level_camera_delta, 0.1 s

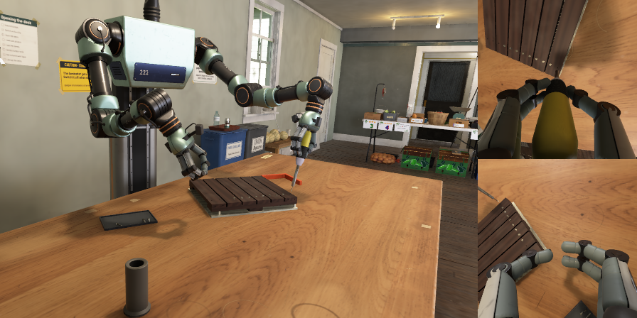R -83 250 925, 60 80 5, -22 23 -95, 11, tips 0 -15 129, 12 14 131, -12 13 130. L 233 219 1168, -22 96 -18, 76 28 59, 23, tips 0 21 145, 12 -18 146, -12 -21 146. Base. Camera 1168, 1 21 98, 100 -5 0

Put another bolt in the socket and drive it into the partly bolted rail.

R500500500500500500501t500500500i500500500m500500500 L500499500500500500485t500480491i500513496m500519492 B500500500
